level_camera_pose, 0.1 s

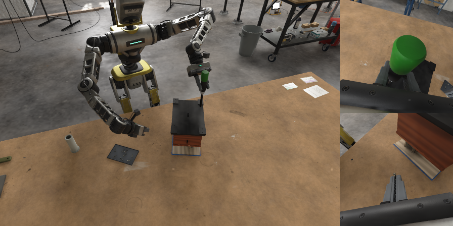R -124 841 717, 52 70 49, 81 -21 -55, 2. L 172 635 820, 25 61 -75, -95 0 -32, 29. Base. Camera 960, 0 71 71, 100 0 0
R469710429552570549581479445002 L543659455525561425405500468029 B500500500

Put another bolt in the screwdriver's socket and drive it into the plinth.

R473707433559559556577480440003 L543660455525561425405500468000
